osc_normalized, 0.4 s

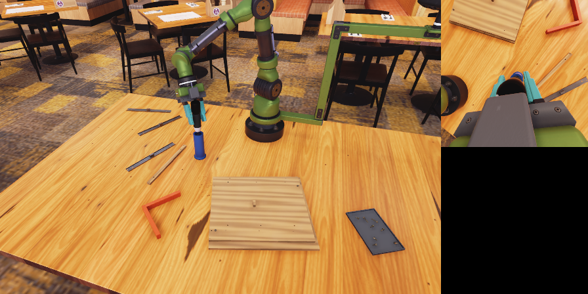R 247 -206 173, 33 33 -89, 71 -70 0, 39. Camera 1059 164 720, -75 -26 -60, -31 95 -2

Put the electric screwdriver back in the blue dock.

[0.002, -0.003, -0.013, 0.000, 0.000, 0.000, 0.39]
